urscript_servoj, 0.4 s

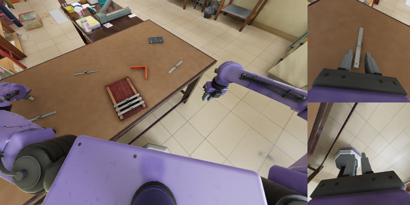R joints 104 56 69 110 -58 -94 -109, 479 -231 112, 0 0 -100, 16 -99 0, 19. L joints 115 78 3 43 -77 -18 -118, 324 935 52, 21 71 -67, 96 -29 -1, 38. Torso joints 696. Base. Camera 114 12 633, 47 9 -88, 19 -98 0
servoj([1.8110, 0.9770, 1.2041, 1.9125, -1.0094, -1.6334, -1.9063]) # right
rq_move(204) # right
servoj([2.0103, 1.3682, 0.0547, 0.7448, -1.3390, -0.3204, -2.0551]) # left
rq_move(153) # left
set_torso([0.696])
set_base([0.000, 0.000, 0.0000])

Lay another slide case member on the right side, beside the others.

servoj([1.6340, 1.3122, 0.2626, 0.6523, -1.1392, -0.2413, -2.1477]) # left
set_base([0.000, 0.000, -0.0001])
